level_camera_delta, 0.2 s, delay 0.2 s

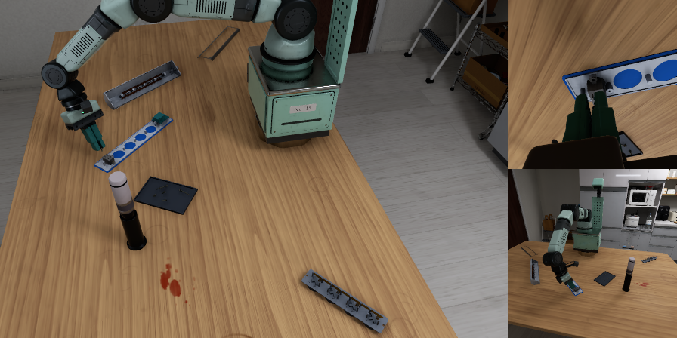R -443 804 921, 29 92 -26, 60 3 80, 6. Camera 859, 1 70 72, 100 -2 0

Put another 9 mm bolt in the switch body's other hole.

R493522507504507496494
